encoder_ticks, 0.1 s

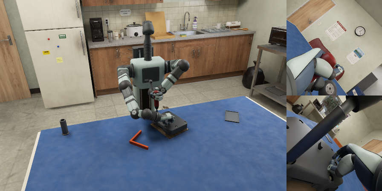R joints 94 10 25 43 -59 -43 -51, 589 -3 827, 0 47 -88, 0 88 47, 0, tips 14 30 90, 16 49 92, 5 37 62, -8 34 55. L joints 113 -3 48 103 -32 97 21, 552 -108 1033, 67 -68 29, -70 -71 -4, 0, tips 19 -22 102, 16 -30 100, 5 -39 70, -9 -35 65. Torso joints 608. Base. Camera 1670 -461 1615, -87 22 -44, 26 97 -3
3123,2165,2333,2538,1376,1554,1469,0,14,30,90,16,49,92,5,37,62,-8,34,55,3328,2010,2595,3219,1686,3147,2291,0,19,-22,102,16,-30,100,5,-39,70,-9,-35,65,608,0,0,2048

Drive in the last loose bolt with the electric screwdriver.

3119,2165,2336,2534,1377,1552,1469,0,14,30,91,15,49,92,5,37,61,-8,34,55,3327,2006,2587,3217,1685,3148,2298,1,17,-43,96,22,-7,81,5,-36,61,-9,-33,55,608,0,0,2048
